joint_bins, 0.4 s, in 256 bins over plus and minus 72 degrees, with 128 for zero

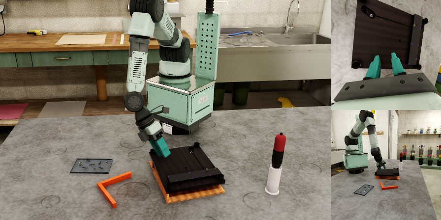R joints -19 49 -1 116 61 34 -25, 359 195 93, -19 44 -88, 28 88 38, 32. Camera 1141 840 712, -71 -58 -40, -63 78 0

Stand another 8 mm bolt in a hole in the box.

144 136 120 124 139 147 155 87
